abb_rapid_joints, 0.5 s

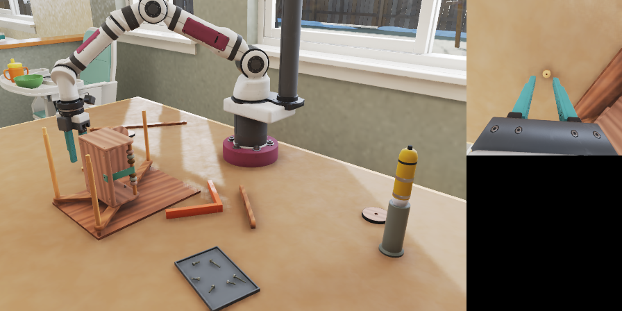R joints 34 55 74 -16 59 -69, 412 -278 798, -1 0 -100, -34 94 0, 36. Camera 865 758 1261, -66 -64 -40, -69 72 0
MoveAbsJ [33.8,55.3,74.3,-16.2,59.2,-69.5], vmax, fine, tool0;
g_MoveTo 36.0;

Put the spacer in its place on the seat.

MoveAbsJ [33.9,55.5,75.2,-15.6,57.5,-69.0], vmax, fine, tool0;
